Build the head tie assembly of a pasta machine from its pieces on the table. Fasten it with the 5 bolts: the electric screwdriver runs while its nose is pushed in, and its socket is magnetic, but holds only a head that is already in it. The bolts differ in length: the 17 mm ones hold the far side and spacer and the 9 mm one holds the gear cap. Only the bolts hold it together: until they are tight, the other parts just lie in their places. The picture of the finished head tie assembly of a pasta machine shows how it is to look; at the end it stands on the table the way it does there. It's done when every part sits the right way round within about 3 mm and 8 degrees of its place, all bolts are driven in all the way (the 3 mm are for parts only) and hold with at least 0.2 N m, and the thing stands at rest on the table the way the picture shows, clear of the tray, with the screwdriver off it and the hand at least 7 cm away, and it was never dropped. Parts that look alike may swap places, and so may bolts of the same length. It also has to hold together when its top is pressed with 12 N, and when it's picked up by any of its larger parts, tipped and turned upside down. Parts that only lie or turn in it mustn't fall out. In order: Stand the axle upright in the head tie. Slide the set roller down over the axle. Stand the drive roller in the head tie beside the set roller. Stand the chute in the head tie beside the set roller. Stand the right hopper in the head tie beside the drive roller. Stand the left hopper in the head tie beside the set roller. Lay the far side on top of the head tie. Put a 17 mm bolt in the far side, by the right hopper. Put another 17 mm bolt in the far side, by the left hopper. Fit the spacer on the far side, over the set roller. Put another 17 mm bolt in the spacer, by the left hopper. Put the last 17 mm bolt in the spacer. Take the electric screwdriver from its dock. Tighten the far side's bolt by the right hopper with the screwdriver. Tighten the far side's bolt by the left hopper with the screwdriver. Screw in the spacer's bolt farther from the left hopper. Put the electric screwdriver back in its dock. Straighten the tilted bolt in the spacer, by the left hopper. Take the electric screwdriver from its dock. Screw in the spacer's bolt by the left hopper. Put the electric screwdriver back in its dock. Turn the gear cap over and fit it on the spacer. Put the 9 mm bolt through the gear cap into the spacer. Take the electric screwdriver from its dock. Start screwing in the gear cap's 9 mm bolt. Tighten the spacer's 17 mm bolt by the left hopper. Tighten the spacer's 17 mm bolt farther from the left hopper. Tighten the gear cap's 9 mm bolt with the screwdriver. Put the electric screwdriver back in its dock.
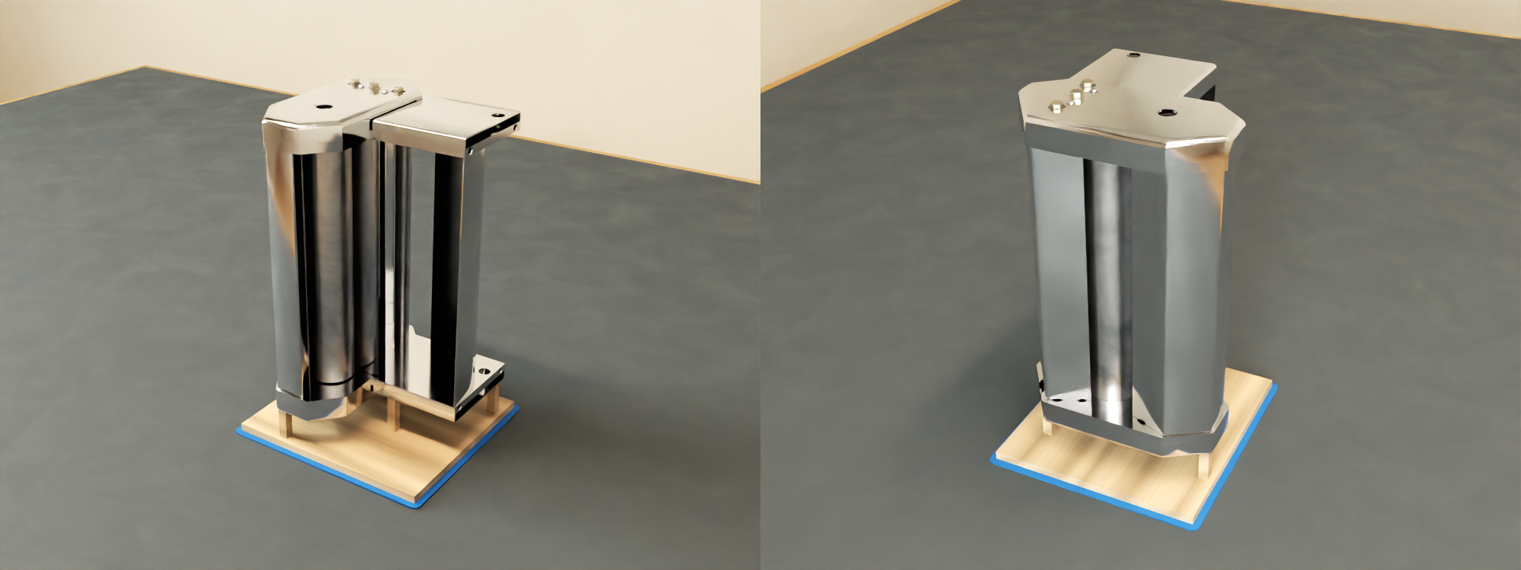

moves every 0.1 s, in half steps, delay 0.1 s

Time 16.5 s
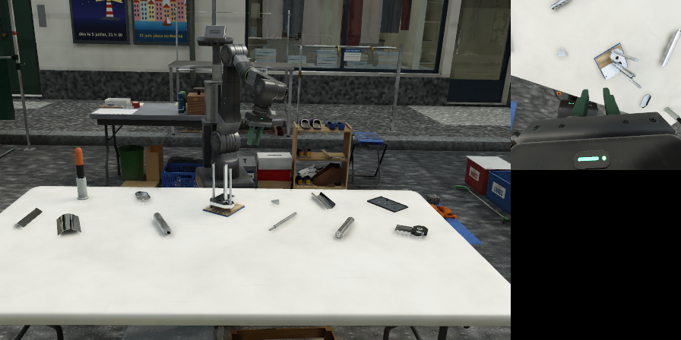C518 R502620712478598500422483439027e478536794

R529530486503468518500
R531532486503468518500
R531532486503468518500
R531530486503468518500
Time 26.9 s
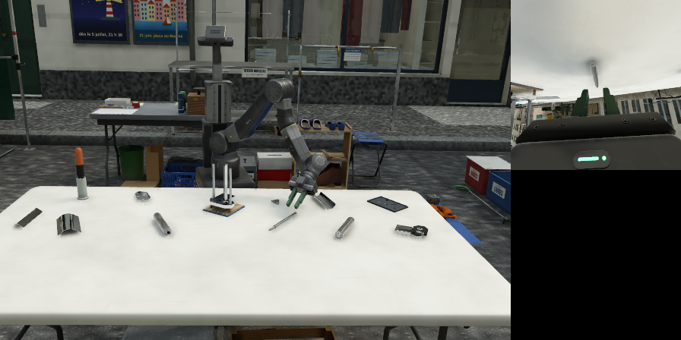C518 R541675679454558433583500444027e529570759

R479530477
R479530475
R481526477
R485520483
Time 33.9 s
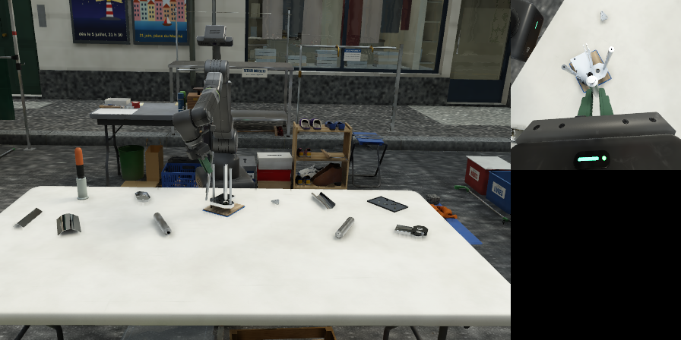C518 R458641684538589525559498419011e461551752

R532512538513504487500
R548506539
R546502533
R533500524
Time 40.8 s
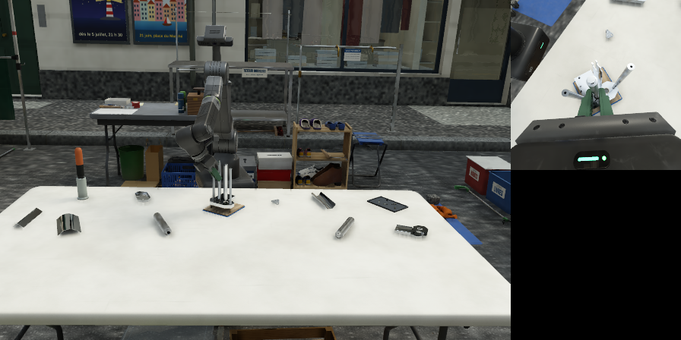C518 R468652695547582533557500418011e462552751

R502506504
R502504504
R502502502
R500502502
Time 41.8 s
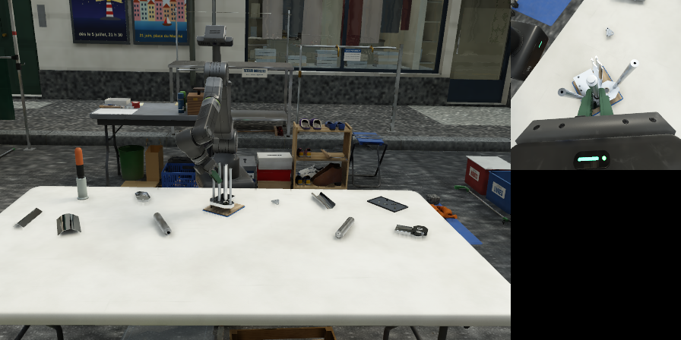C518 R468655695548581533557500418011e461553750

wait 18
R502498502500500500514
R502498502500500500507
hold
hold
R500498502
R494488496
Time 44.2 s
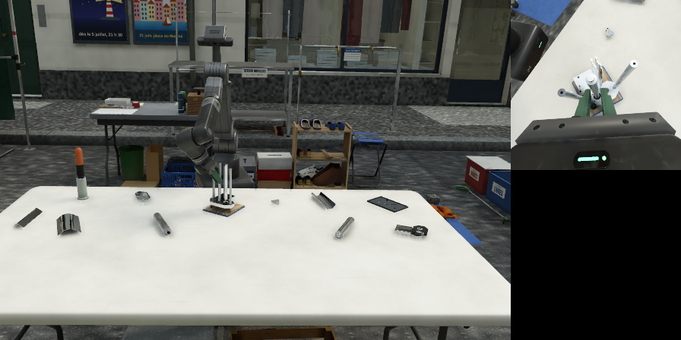C518 R468654695548581533557500418018e462553750

R483472491500500500504
R475454485500500502500
R473440481500504504500
R479430485498512508500
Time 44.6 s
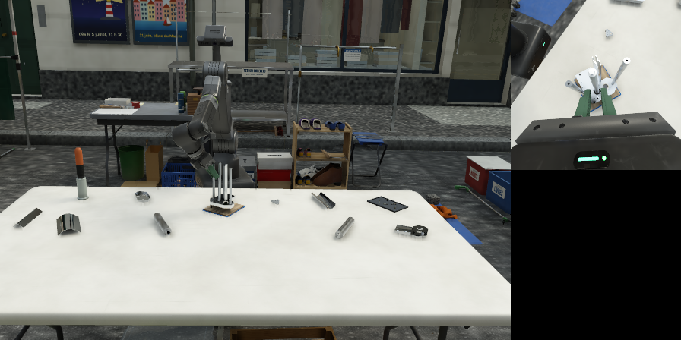C518 R464647692547582533557501418022e460552750

R490426493497522514500
R500436502497528518500
R506454504497530520500
R510470505497530522500
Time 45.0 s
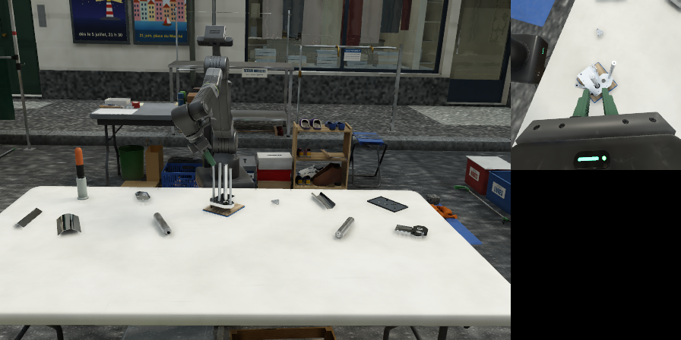C518 R462633691542587524542505409022e461547759

R510480507497530522500
R511486511497532520500
R511492511497532520500
R511494511495530522500
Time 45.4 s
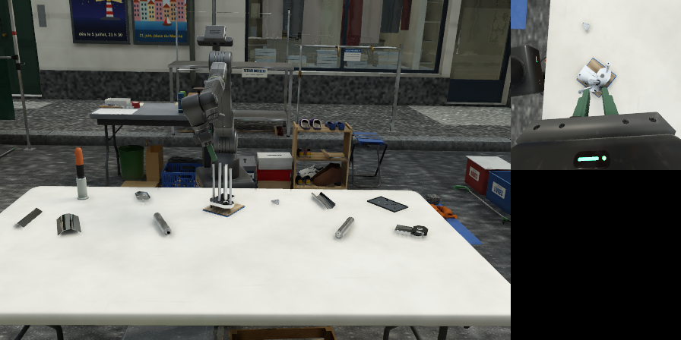C518 R464630692532594514518508402022e465542769

R513496509495530522500
R513498511497530520500
R511498511497530520500
R511498509497530520500
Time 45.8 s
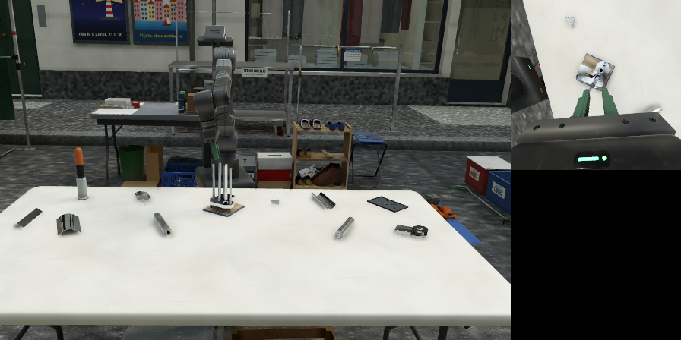C518 R467629695517598505491506401022e469539778

R511498509497530520500
R506498508497526518500
R504498506497522516500
R502504504499518512500
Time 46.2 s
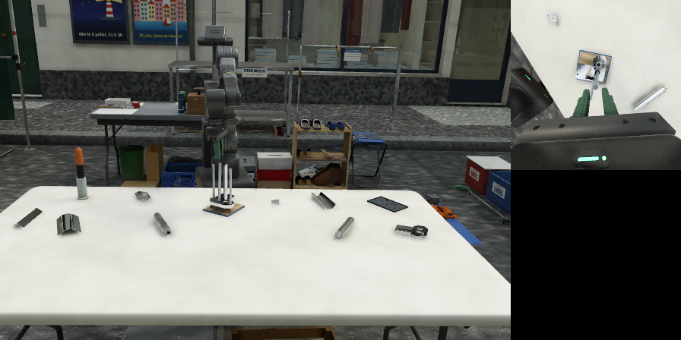C518 R468629696505600501473502404022e470538782

R500512504500512508500
R498512502
hold
R500500502498500500500
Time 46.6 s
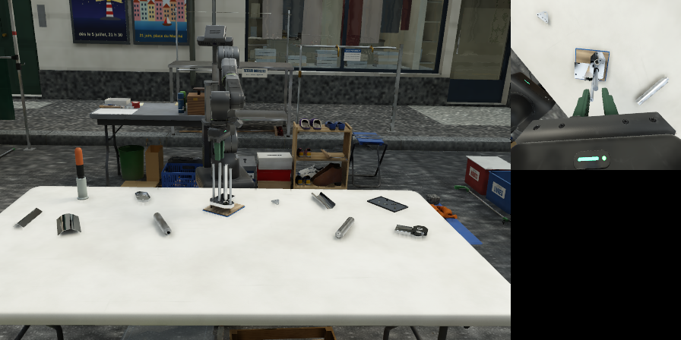C518 R468631696500600501465501406022e471538782

hold
hold
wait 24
R500500502
R502510502
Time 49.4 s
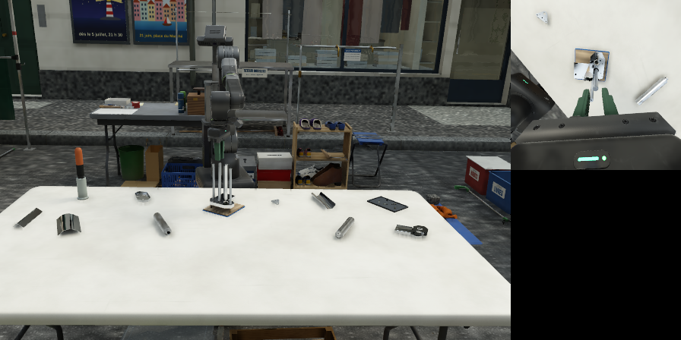C518 R468631696500600500465500406022e471538782

R504522502
R502524500502502500500
R502520500
R500510502500500500500
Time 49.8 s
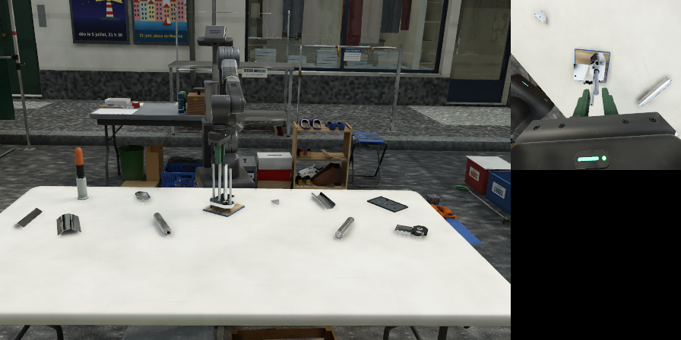C518 R469636696500600501464501407022e472539780

R500502502
hold
R500500502500500500495
hold
R500498502
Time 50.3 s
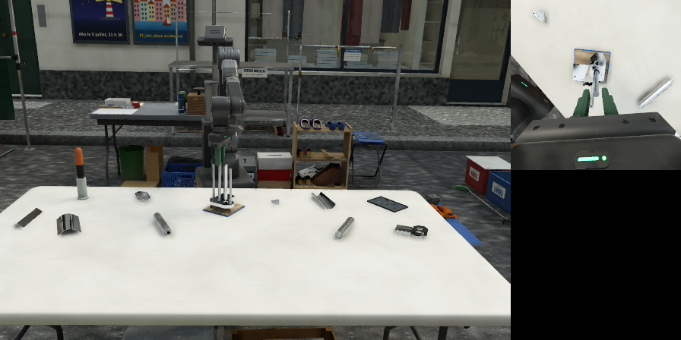C518 R469637696500600501465501406022e472539780

hold
R500498502500500500495
hold
R500500502500500500497
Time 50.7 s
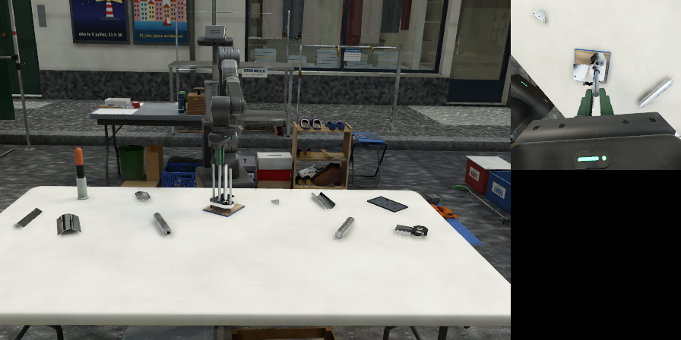C518 R469636696500600501465501406012e472539780

hold
R500500502500500500497
hold
R500500500500500500497
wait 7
R500500502498486500500
R500500502498466500500
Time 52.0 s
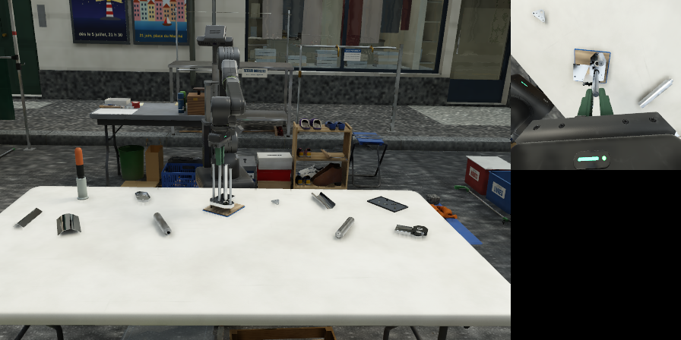C518 R469636696500600501466501406012e472539780

R500500502500446500500
R500500502500432500500
R500500500500418500500
R500500502500410500500
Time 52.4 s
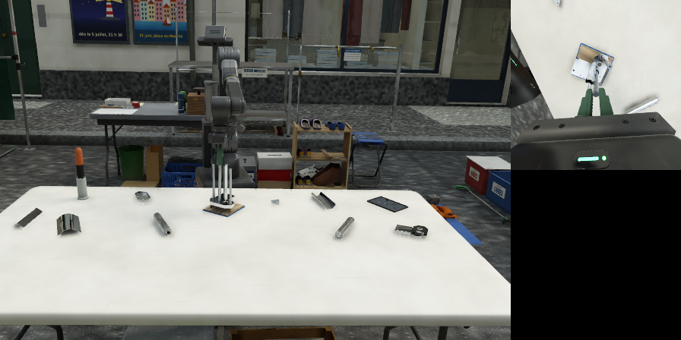C518 R469636696500600500501500400012e472538780

R500500502500406500500
R500500502500406500497
R500500500500412500500
R498500500500420500500
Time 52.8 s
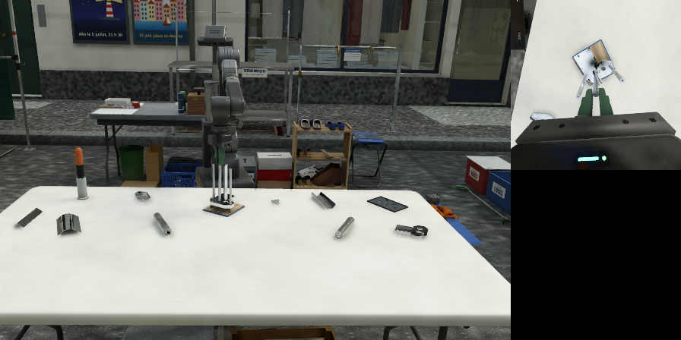C518 R469636696500600500565500424011e472538780

R498498500500434500500
R500498500500448500500
R500498502500470500500
R500498502500490500500
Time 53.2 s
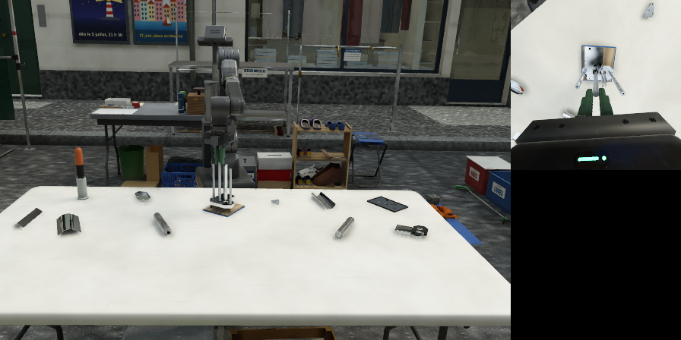C518 R469636696500600500594500465011e472539780

hold
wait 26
R500498502500500500509
hold
hold
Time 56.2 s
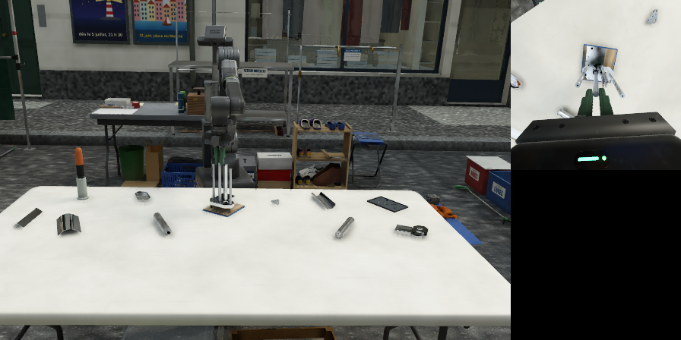C518 R469636696500600500595500469011e472539780

hold
hold
hold
R500490502500500500526
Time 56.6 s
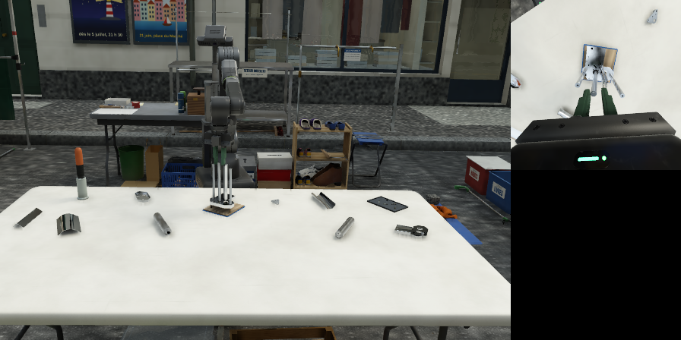C518 R469636696500600500595500469020e472539780

R500472502
R498464500498506502500
R496468498500516502500
R492476492500524502500
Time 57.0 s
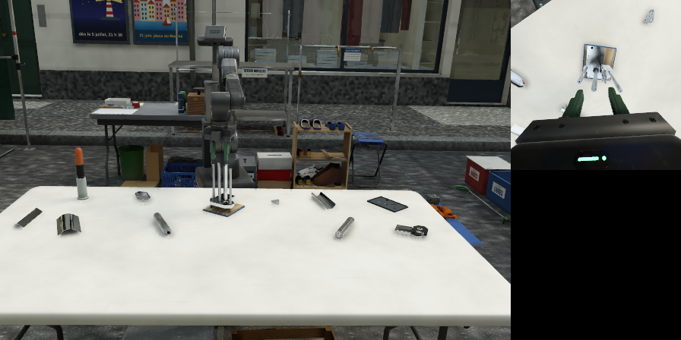C518 R468631696499600500594500466046e472538782

R485482485500530504500
R481488483500534504500
R479492479500536504500
R475496475498536504500
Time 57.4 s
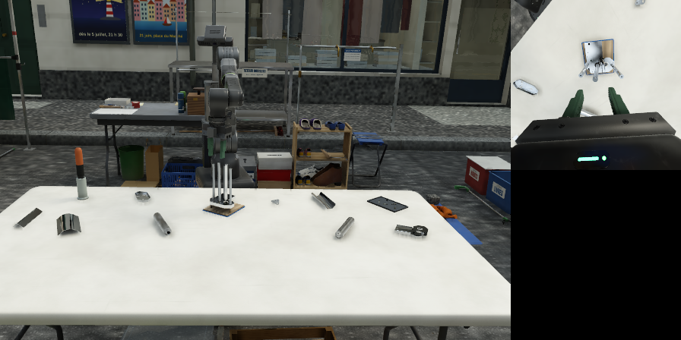C518 R465627692497600501584503445046e471539780

R474502473498534504500
R472506474500534504500
R472506474500536504500
R472508472498536504500
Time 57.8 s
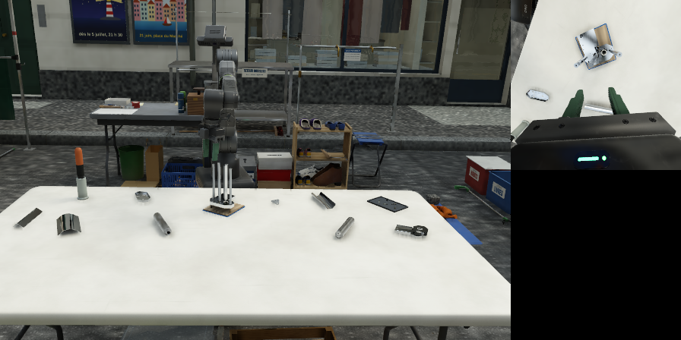C518 R459628686495600502566505425046e471540774

R470510472498536504500
R470512472500534504500
R470514472500534506500
R468514472500536506500
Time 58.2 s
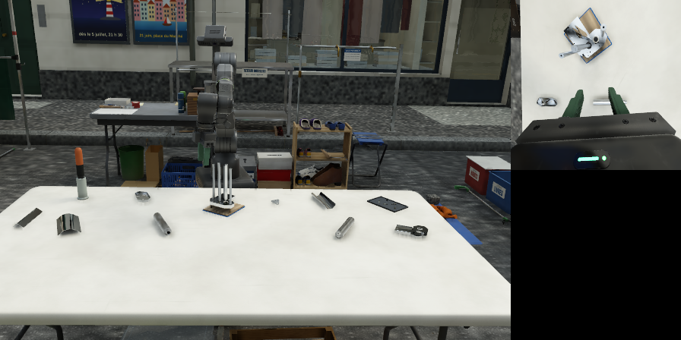C518 R453631679492600504544507410046e470544766

R468516472498536504500
R470518472498536504500
R470520472498534504500
R470520470498534504500
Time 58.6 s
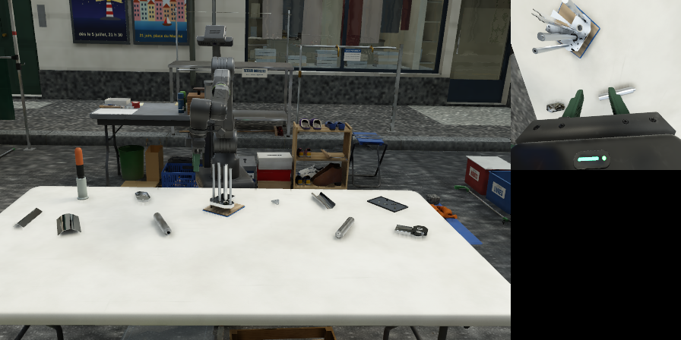C518 R446635672490599506517508402046e468548757

R468520472500536504500
R468522472500536504500
R470524472498536504500
R470524472498534504500
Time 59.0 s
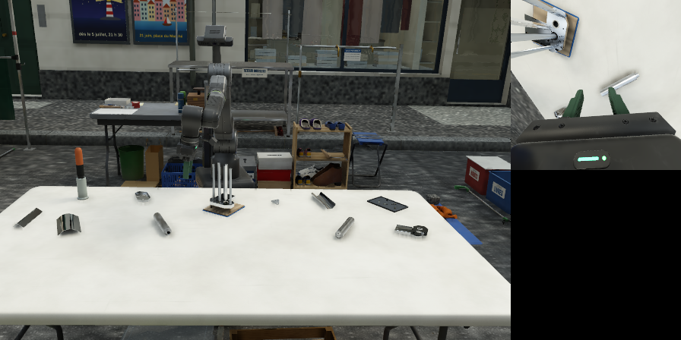C518 R439640666489599509490508401046e465554748

R470524472500534504500
R470524472500536506500
R470526472498536506500
R472526474498536504500
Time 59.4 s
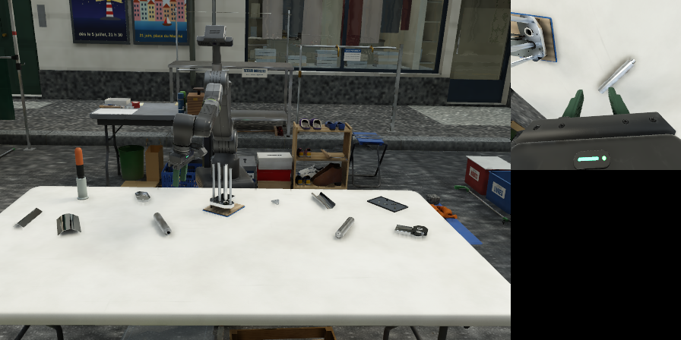C518 R432646658488599512461507408046e462563737

R473528476498534504500
R474530473498534504500
R474530473500536504500
R475532477500536504500
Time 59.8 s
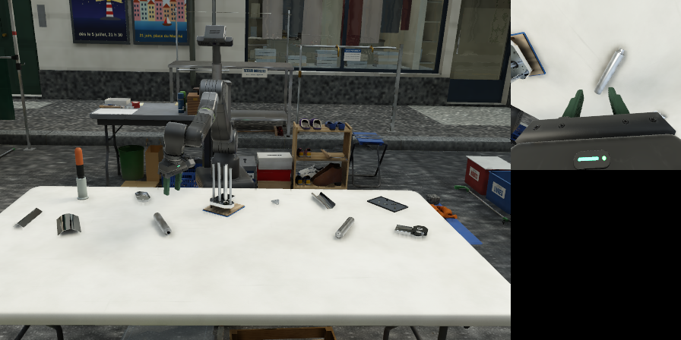C518 R426653652489598515437505422046e458571729

R475534479498534504500
R479532483498534504500
R481532487500534504500
R485532491500530504500
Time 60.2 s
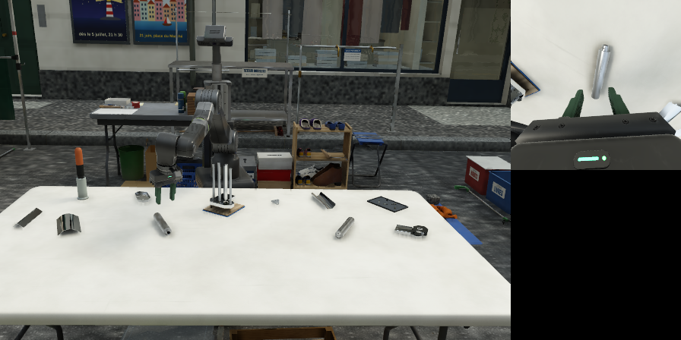C518 R421660648490598518421503439046e456578724

R490532495498526504500
R494528498498520502500
R496526502500514502500
R498520504
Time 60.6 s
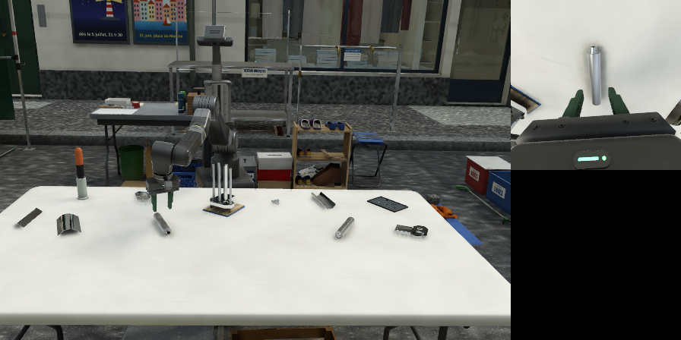C518 R419667647491598519411501454046e453584720

hold
R500498504498500500500
hold
R502498502
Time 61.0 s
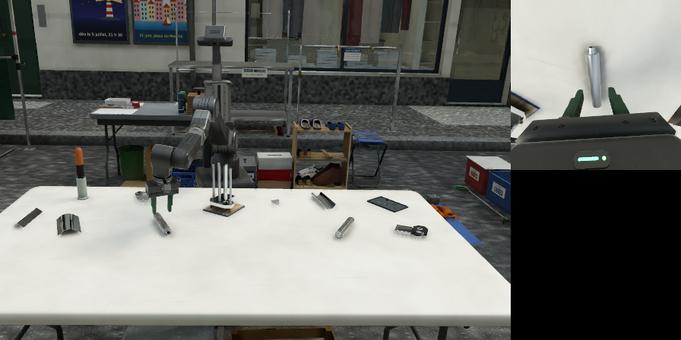C518 R418669647491598519411501455046e453584720

hold
hold
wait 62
R500506506
R499520510
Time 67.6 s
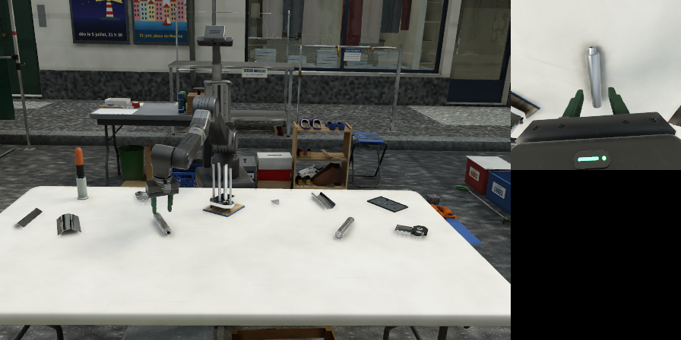C518 R419669647491598519411501455046e453584720

R499532512
R499542514500502500500
R497546514
R497544510
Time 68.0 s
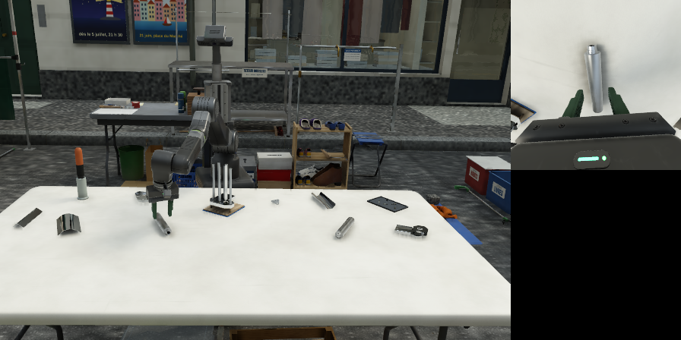C518 R418676649491598519410501456046e453585719

R498536508
R498528508
R498516506
hold
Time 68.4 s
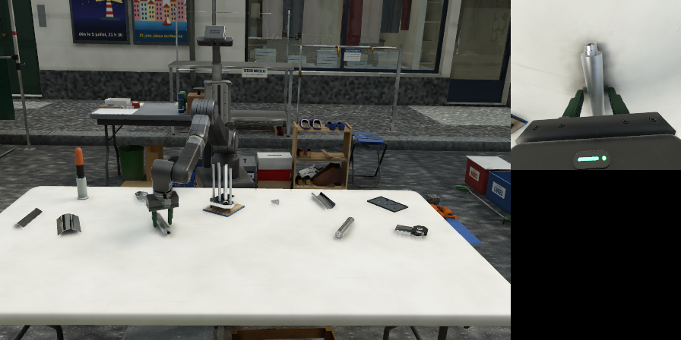C518 R417685651491598519410501456046e452588718

R502498502
R502498502500500500460
R502498502500500500460
R500498502500500500460
hold
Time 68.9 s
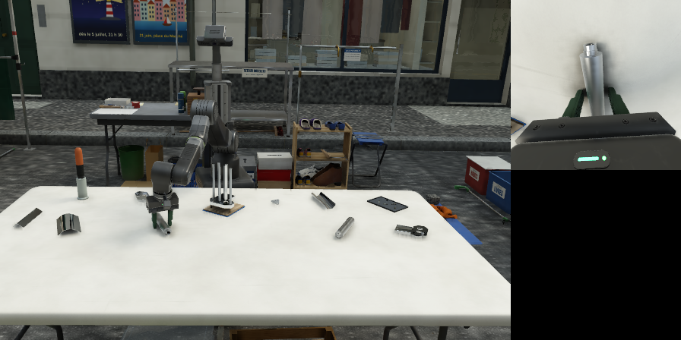C518 R417685651492598520410501456030e452588718

R502498502500500500470
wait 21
R500498502
hold
hold
hold
hold
hold
hold
hold
hold
hold
hold
hold
R500488502
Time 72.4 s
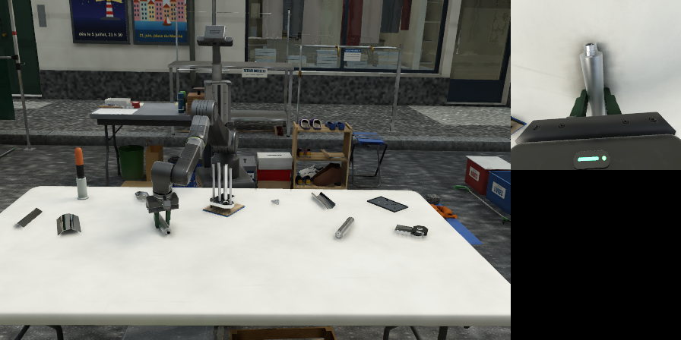C518 R417685651492598520410501456029e452588718

R500470502
R502452504498502502500
R506442508498510508500
R513432511499516514500
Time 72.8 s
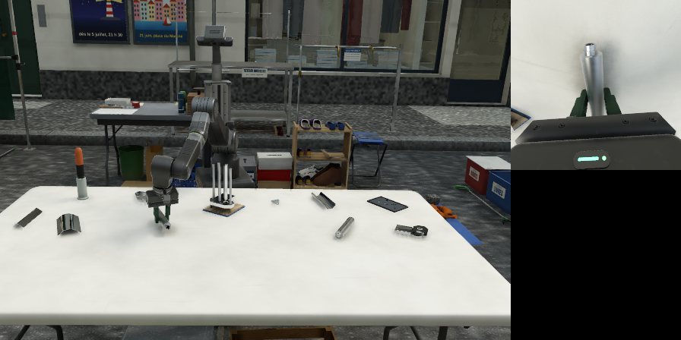C518 R417679651491598519409500457029e452585719

R523422519497522518500
R533414524493526522500
R542412532491528525500
R546414535491526523500
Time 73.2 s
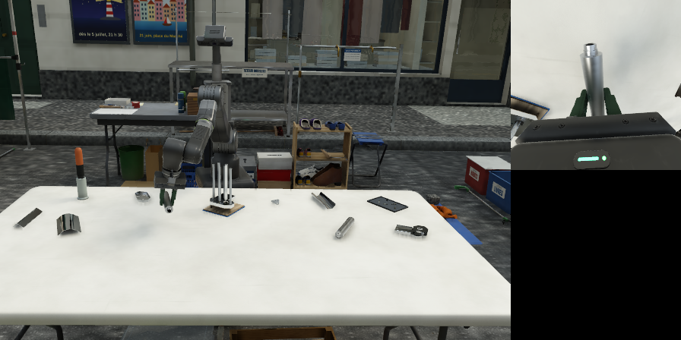C518 R423662655480596518405485474029e458574726

R548416535489526521500
R550418537487526521500
R552422539485526523500
R552428539485526521500
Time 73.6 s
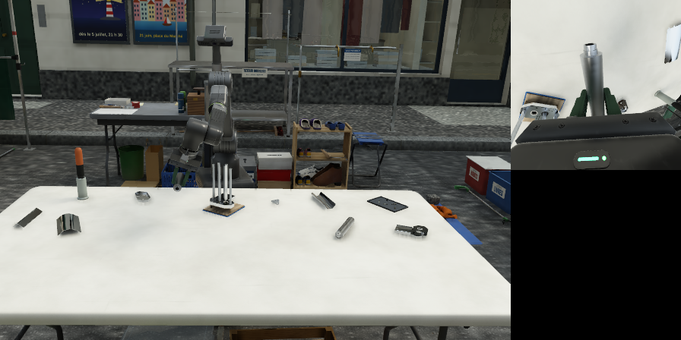C518 R433644663467593515406468496029e466561739

R552432537483524519500
R554436537479524519500
R554442539479522519500
R554448537477522517500
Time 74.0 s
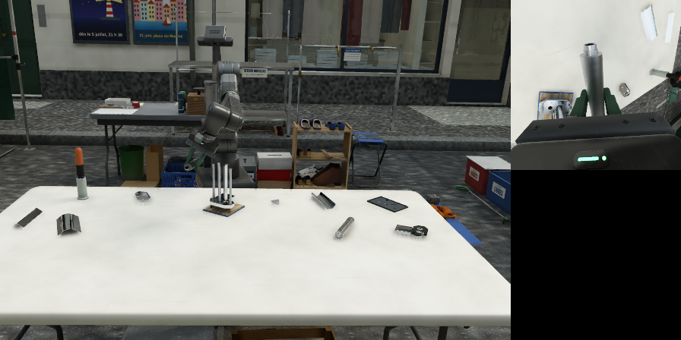C518 R446629672454588508414453521029e475550755

R554452537475522515500
R552454537475520513500
R550458537473520514500
R550464535471520512500
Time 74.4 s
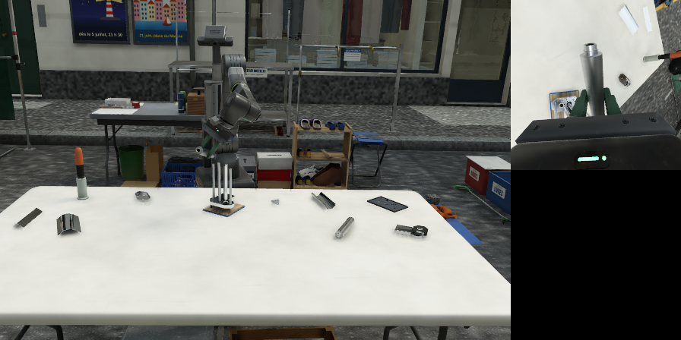C518 R456620679446584501423450540029e479545764

R548468533470518510500
R546474531470518510500
R544478532468516508500
R544484530468514506500
